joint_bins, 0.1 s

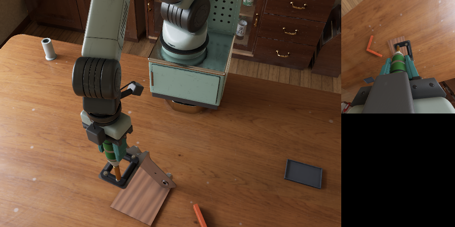R joints 24 33 29 87 -17 64 24, 521 -72 336, 1 0 -100, -27 -96 0, 38. Camera 923 170 1002, -62 -16 -77, -26 96 1

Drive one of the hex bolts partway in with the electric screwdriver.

128 129 128 127 128 129 128 75
